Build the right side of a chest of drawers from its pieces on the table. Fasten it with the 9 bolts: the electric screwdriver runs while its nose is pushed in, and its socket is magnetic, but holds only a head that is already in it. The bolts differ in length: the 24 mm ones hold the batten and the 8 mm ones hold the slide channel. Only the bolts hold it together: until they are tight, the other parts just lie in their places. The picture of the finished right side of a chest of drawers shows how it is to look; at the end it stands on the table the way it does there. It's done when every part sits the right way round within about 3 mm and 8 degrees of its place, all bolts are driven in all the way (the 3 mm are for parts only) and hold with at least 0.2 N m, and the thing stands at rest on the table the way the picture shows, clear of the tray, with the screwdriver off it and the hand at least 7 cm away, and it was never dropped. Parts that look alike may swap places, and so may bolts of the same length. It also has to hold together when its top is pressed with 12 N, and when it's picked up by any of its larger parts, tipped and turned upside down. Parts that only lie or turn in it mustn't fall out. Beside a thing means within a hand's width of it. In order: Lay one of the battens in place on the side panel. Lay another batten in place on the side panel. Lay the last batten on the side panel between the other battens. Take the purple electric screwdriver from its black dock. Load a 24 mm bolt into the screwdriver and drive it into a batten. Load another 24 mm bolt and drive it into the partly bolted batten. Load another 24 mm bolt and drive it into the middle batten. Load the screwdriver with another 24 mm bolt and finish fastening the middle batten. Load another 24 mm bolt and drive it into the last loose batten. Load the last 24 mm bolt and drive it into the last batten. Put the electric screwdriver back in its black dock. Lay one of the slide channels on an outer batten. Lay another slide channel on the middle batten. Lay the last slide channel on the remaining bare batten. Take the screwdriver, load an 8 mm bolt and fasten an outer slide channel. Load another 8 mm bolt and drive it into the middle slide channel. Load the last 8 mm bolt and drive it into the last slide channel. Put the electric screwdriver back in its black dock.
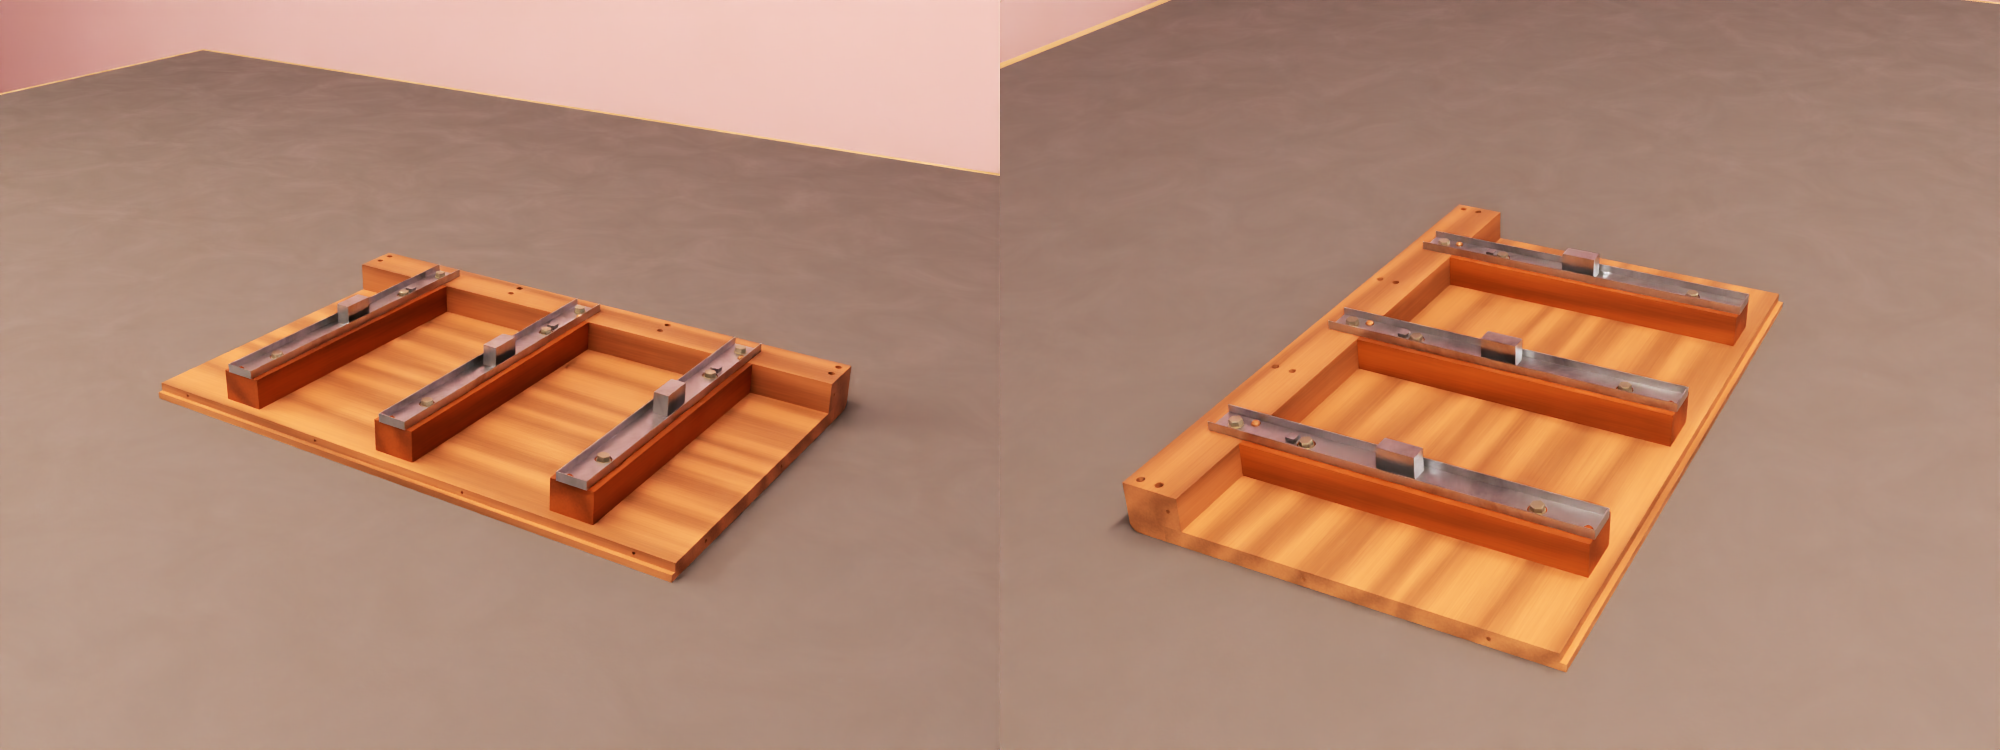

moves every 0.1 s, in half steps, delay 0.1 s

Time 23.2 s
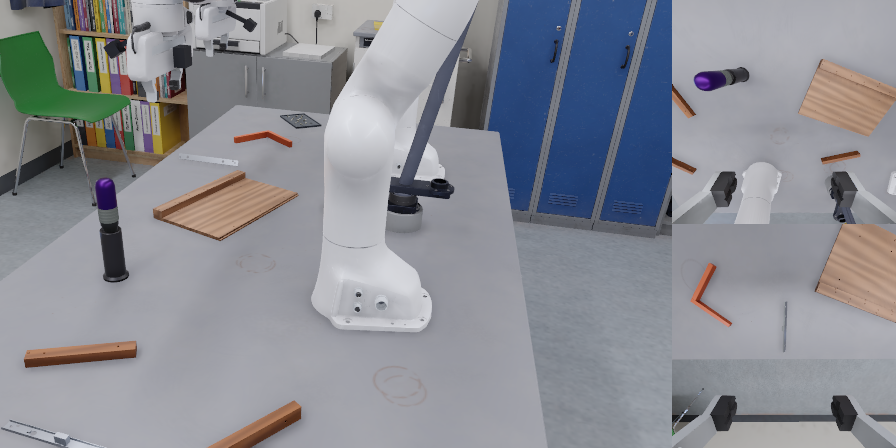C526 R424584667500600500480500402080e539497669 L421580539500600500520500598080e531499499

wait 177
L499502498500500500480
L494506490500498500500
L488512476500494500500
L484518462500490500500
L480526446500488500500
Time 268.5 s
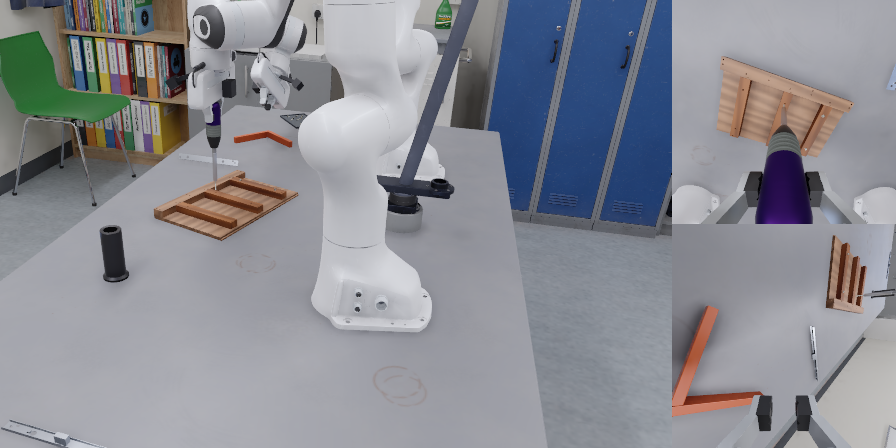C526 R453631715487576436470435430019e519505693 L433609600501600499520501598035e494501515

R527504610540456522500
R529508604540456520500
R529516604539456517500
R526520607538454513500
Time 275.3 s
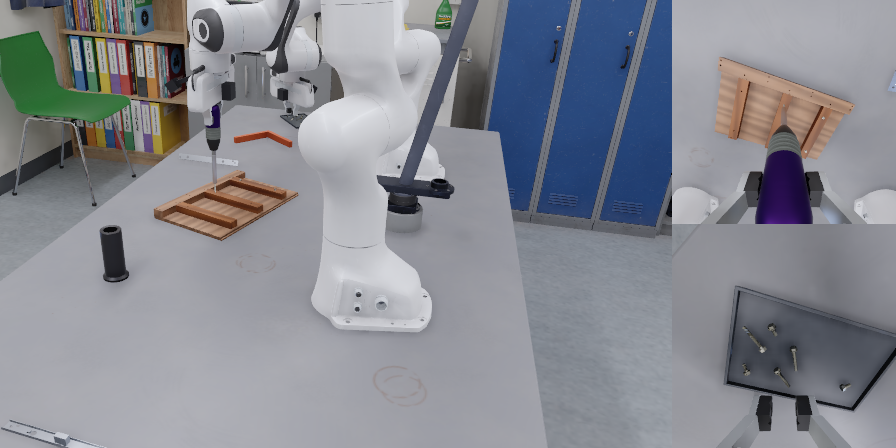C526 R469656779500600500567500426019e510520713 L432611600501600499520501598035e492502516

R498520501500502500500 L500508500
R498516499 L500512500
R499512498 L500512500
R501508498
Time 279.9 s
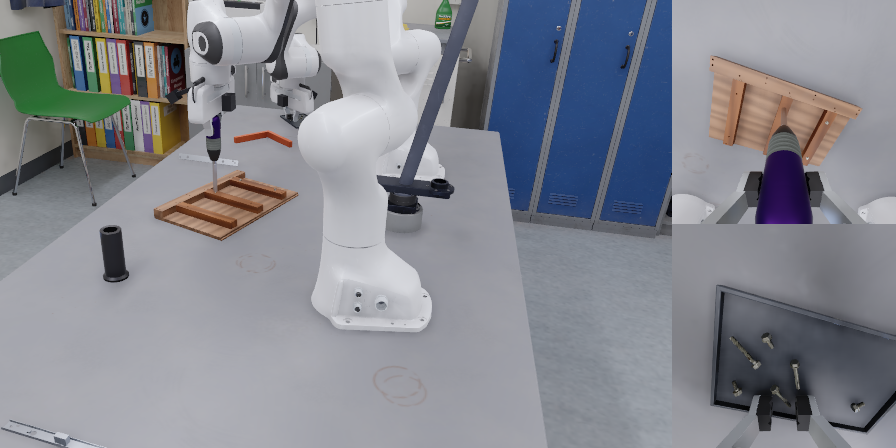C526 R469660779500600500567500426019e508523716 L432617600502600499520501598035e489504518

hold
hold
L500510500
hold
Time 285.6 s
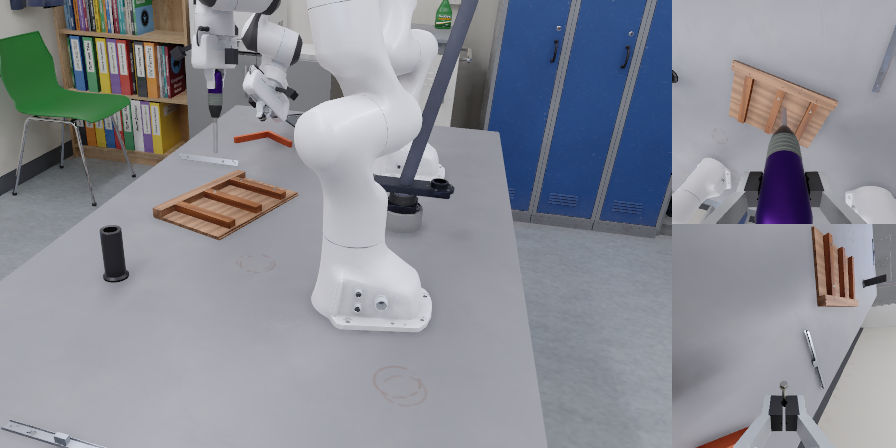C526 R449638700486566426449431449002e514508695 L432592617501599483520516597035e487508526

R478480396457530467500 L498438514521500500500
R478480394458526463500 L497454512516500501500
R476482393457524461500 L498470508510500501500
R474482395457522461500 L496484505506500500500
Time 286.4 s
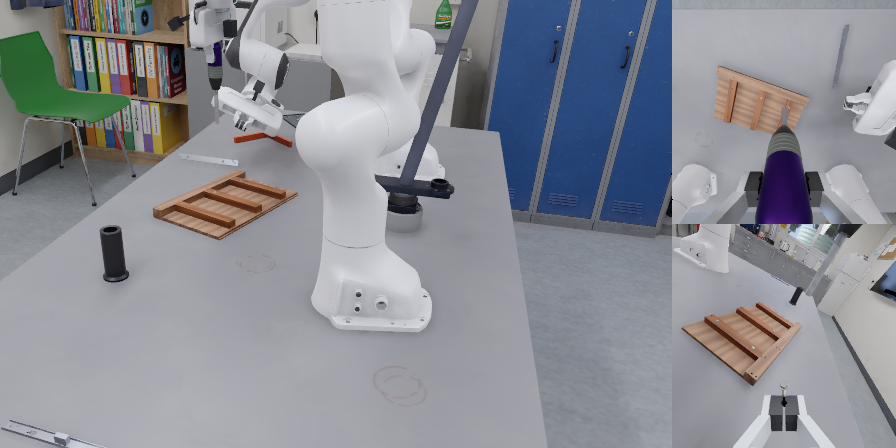C526 R439630656481522404408462510002e505512693 L431579621502600500520500598035e492503520

R475486404461506462500
R478484409468504468500
R482486416474502474500
R484490425480502482500
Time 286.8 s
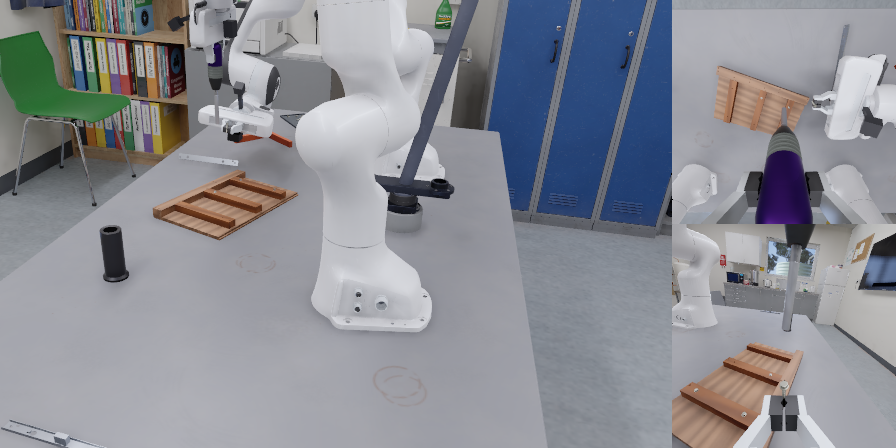C526 R433627634480500402402494520002e496519692 L431579621502600499520500598035e492503520

R489494437487500488500
R492496454
R495498467
R498500479
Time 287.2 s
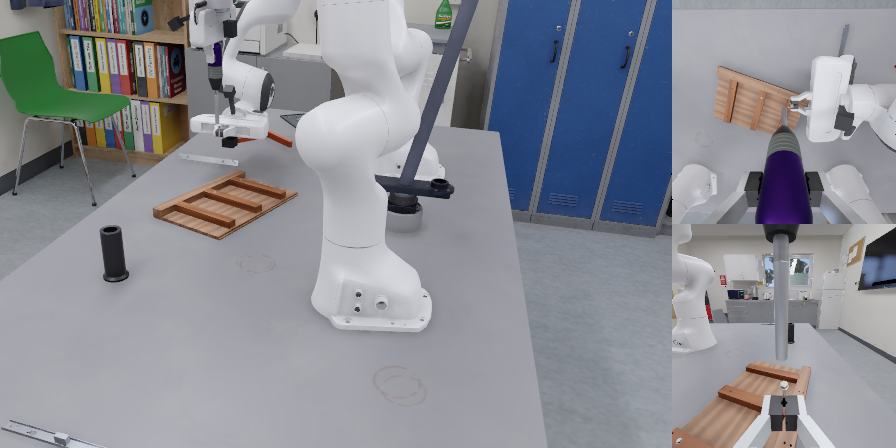C526 R431626624480495402402500520002e493521690 L431579621502600499520500598035e492503520

R498500487
hold
hold
hold
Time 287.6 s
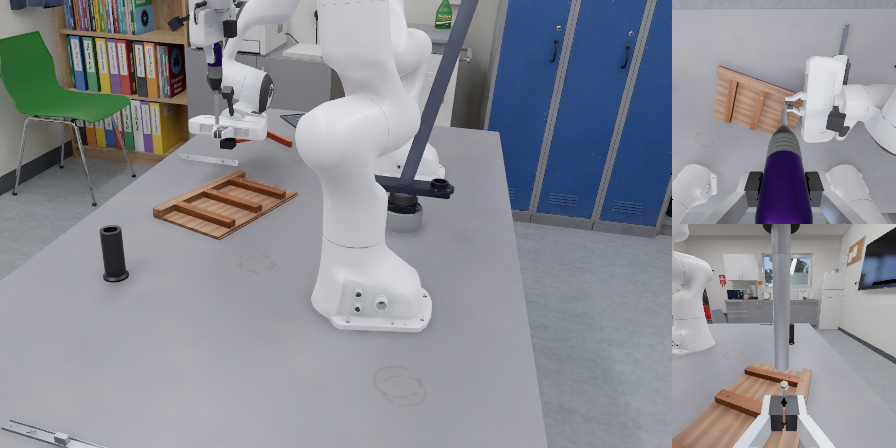C526 R431626621480495402402500520002e493521689 L431579621502600499520500598035e492503520

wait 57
L498502501
L495508505
L497510503
L500510500
L502506501
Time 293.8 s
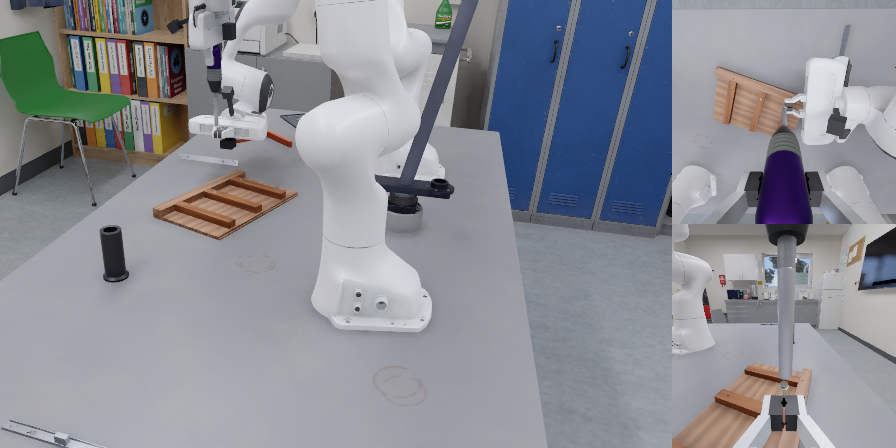C526 R431626621480495402402500520002e493521689 L431581621502600499520500598035e491504521

L500506500
L500506500
L500508500
L501508498
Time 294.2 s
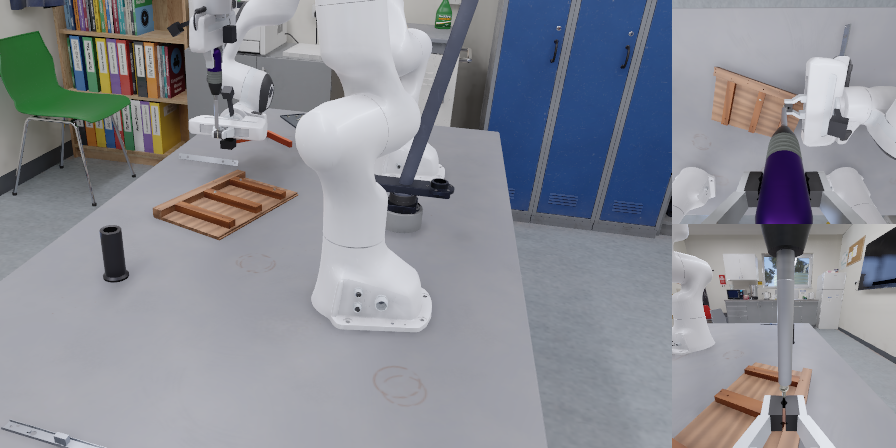C526 R431626621480495402402500520002e493521689 L431583621502600499520500598035e491504521

L502506499
L502506501
L501506504
R500496500 L500506506
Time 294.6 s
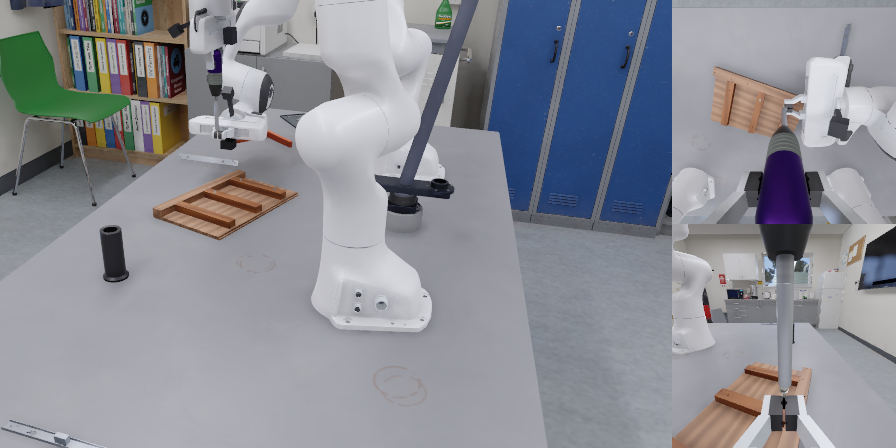C526 R431626621480496402402500520002e493521689 L431583621501600499520500598035e491504521

L501506504
R500498500507500498490
R500500500500500500500 L500498500500500500500
hold
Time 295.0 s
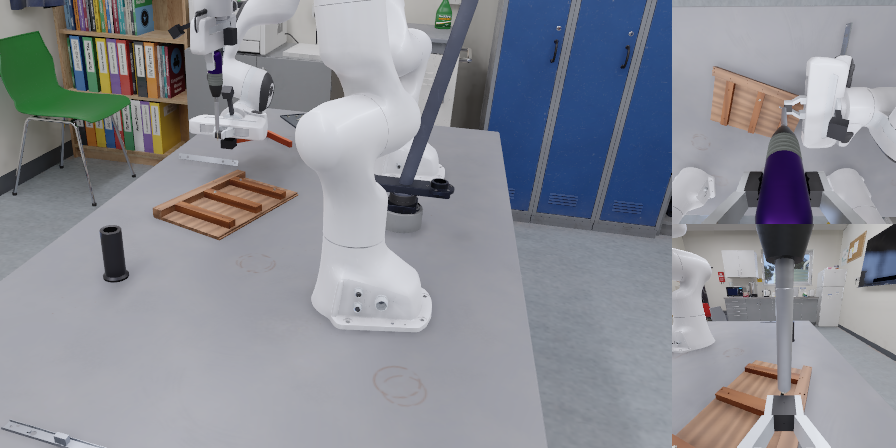C526 R431626621480498402402500520000e493520688 L431584622502600499520501598035e490505522

hold
hold
hold
hold
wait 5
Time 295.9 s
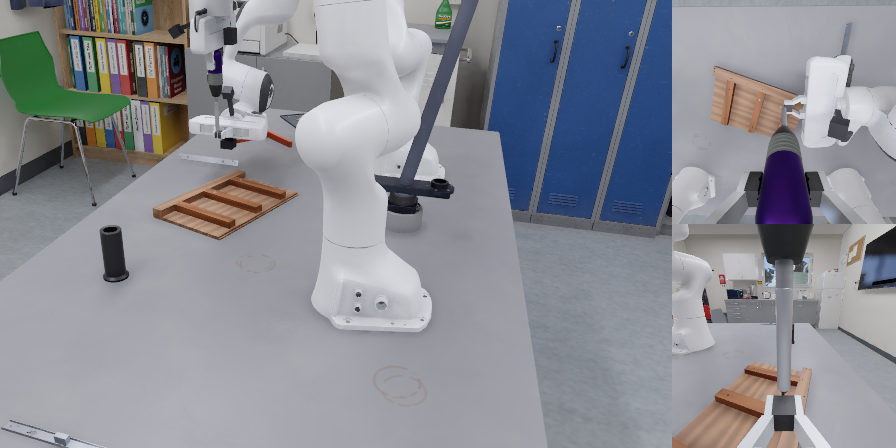C526 R431626621480496402402500520000e493521689 L431584622502600499520501598035e490505522

R500500500500500500516
hold
hold
hold
hold
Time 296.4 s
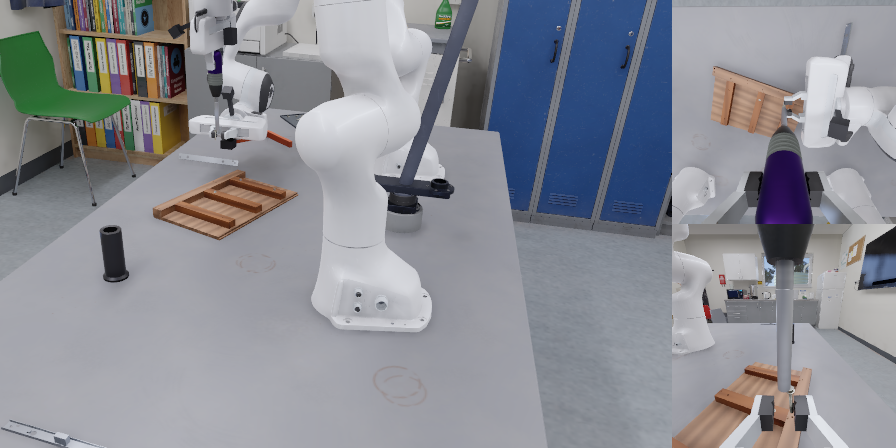C526 R431626621480496402402500520016e493521689 L431584622502600499520501598035e490505522

R501500504
R502502513
R505502526502500501500
R509502540503500503495
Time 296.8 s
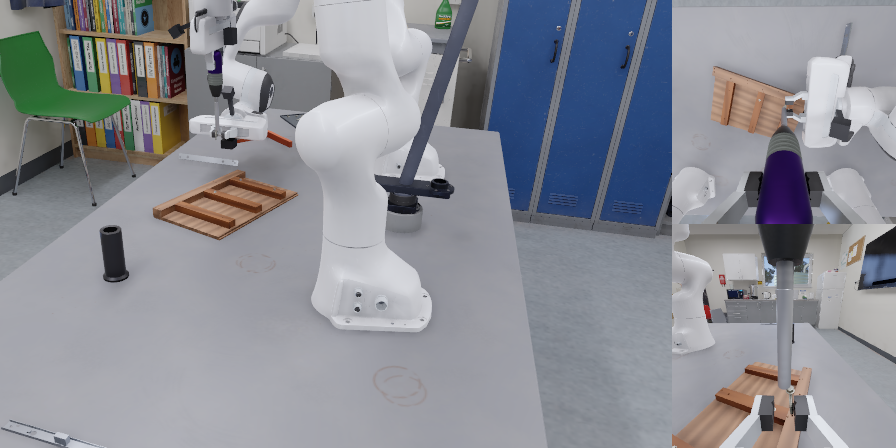C526 R431626623480496402402500520016e493521689 L431584622502600499520501598035e490505522

R513504558509500511500 L503500497
R517508573516500517500 L507504491
R520510585522498525500 L512508480
R525512596530498533500 L519514468
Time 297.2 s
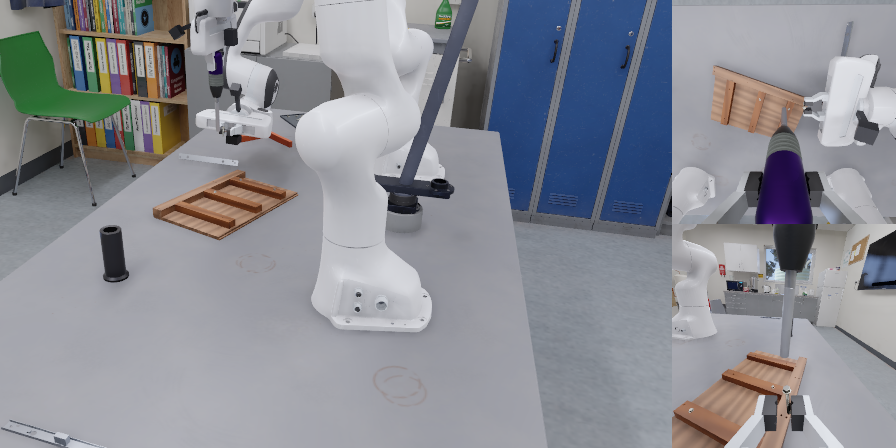C526 R434627634480501402402492520011e497518692 L432584621502600499520501598035e491504521

R530512600537494540500 L531520457
R531512602540492543500 L540524447
R531510604541488545503 L547526438
R529506608544484544500 L550530435
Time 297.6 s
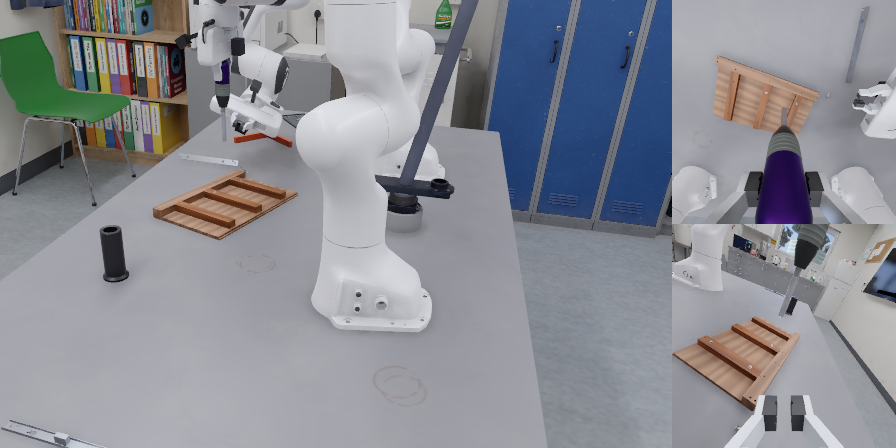C526 R440629655480520404408461511011e505513693 L438589612502600499520500598035e497501515

R528506608544480544496 L550530435
R528508606544478542500 L546530434499500502500
R528508608542476541500 L542530439
R525502609543474539500 L540532447
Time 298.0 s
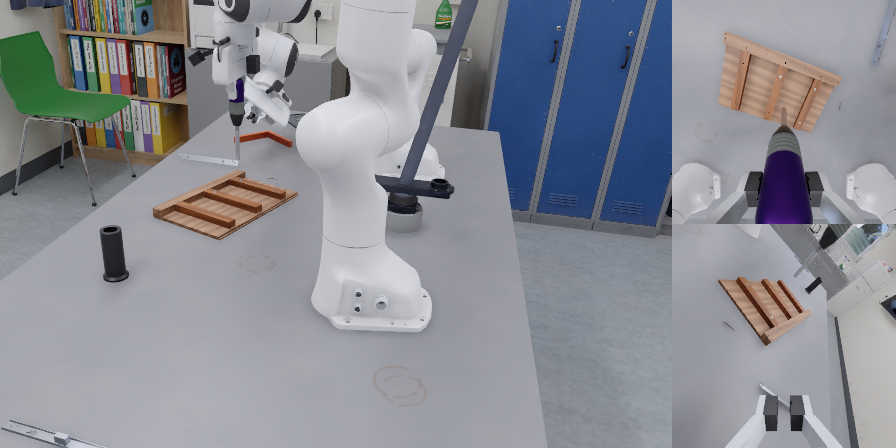C526 R446631677482543411426435483009e513508693 L448596598501600500520500598035e508498506

R527500610543470537500 L533532455
R531496609544466535500 L524532465
R533500611543464533500 L515532477
R529500610541462532500 L508530488
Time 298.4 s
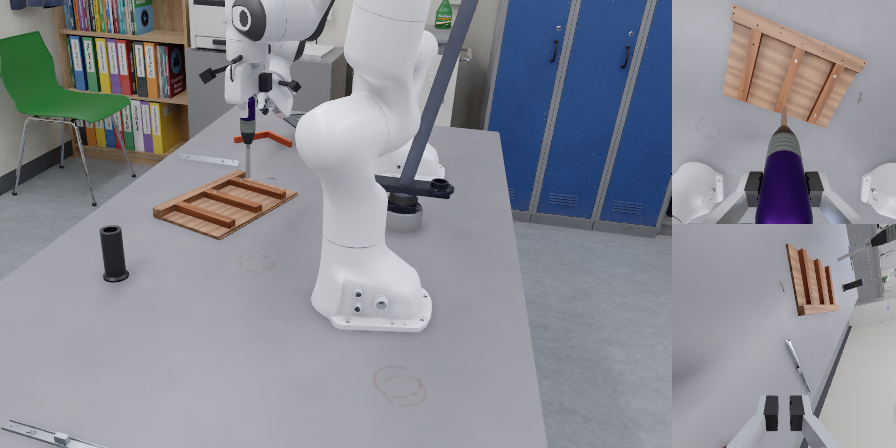C526 R454631703485566426458428444009e521504692 L455604588500600500520500598035e514497501

R528504608540460528500 L504522495
R528506608540458526500 L502516499
R526510607539456524500
R526512607540454522500 L500502500
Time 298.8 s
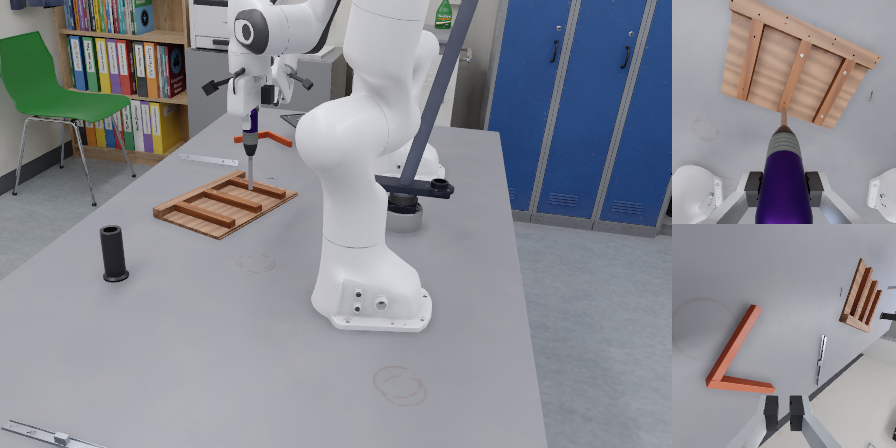C526 R459631723488580442488440420009e523504693 L456608587501600499520501598035e513497502

R525514603539452517500
R523516600539452515500
R525522603538452513500
R524528605537450510500
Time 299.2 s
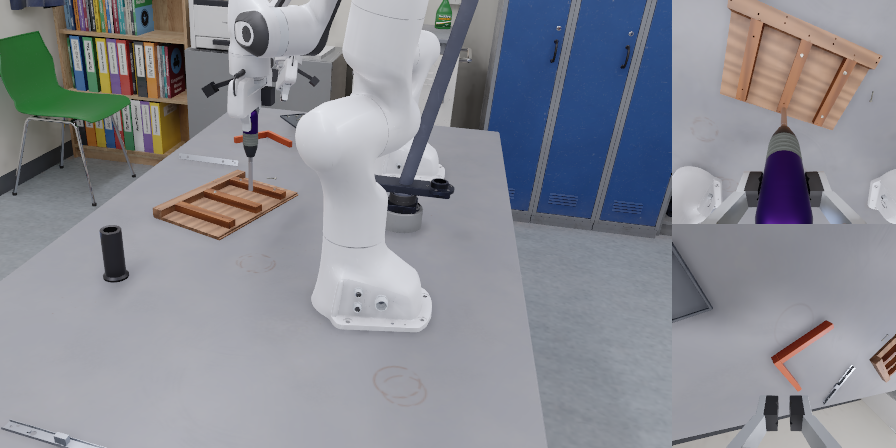C526 R465634745493592462526465410009e523505697 L456609587501600499520501598035e513497502

R524532605534450505500
R525538601532452503500
R524544590530458502500
R524550577525464501500
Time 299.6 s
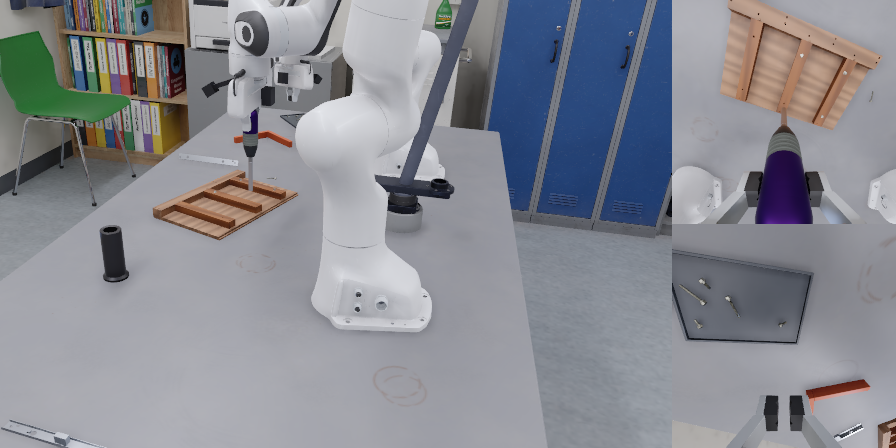C526 R470641767497599484559488420009e519510704 L456609587501600499520501598035e513497502

R518548561519472499500
R512546545515480498500
R505534526511488499500
R503524511506494500500
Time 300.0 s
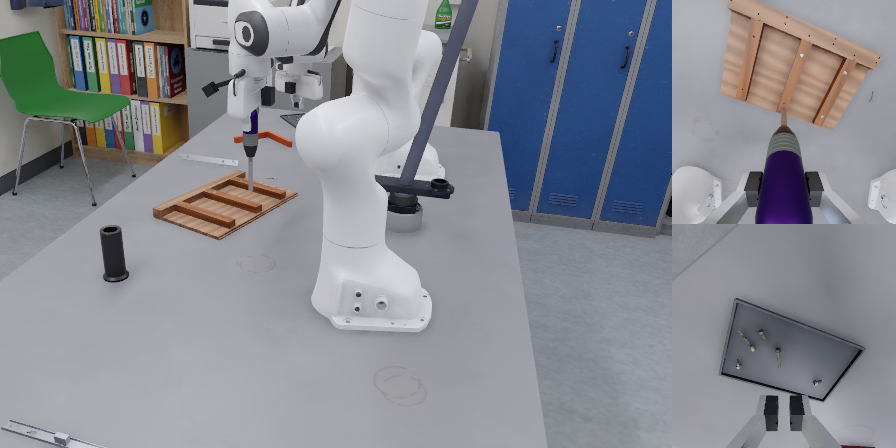C526 R474650780500600498575499434009e515516712 L456609587501600499520501598035e513497502

R499510504
hold
hold
hold
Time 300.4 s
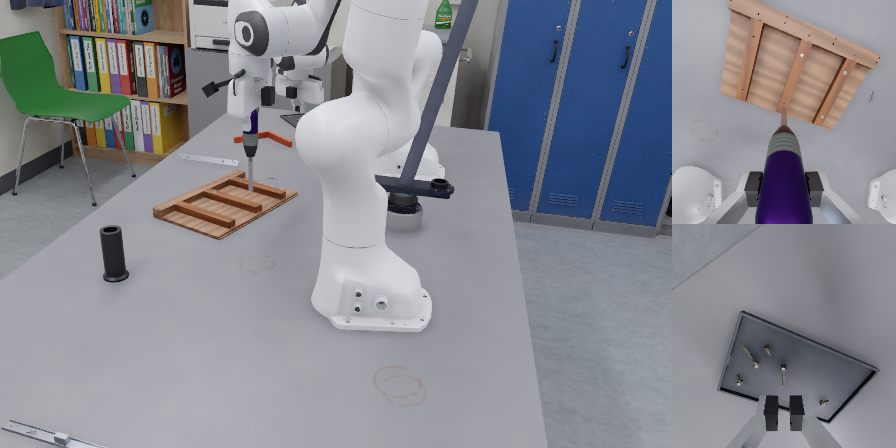C526 R475653782500600500577500436009e514518714 L456609587501600499520501598035e513497502

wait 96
R500504500
R499508498
R499514498
R497518497
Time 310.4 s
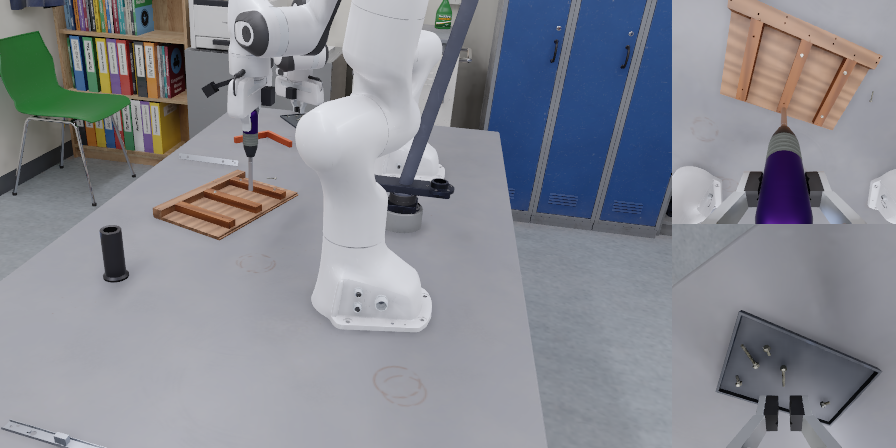C526 R475655781500600500577500436009e513519715 L456609587501600499520501598035e513497502

R497520497
R497520497
R498516499
R499514502
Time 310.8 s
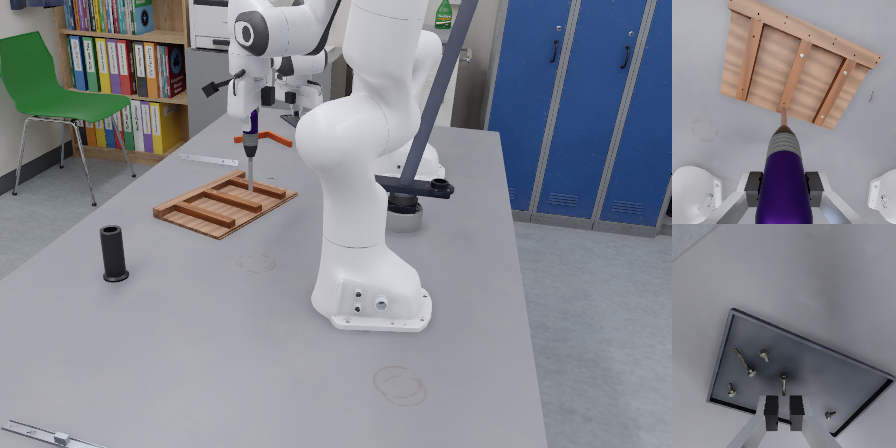C526 R474659781500600500577500436009e511522716 L456609587501600499520501598035e513497502

R499510502
R500508500
hold
hold
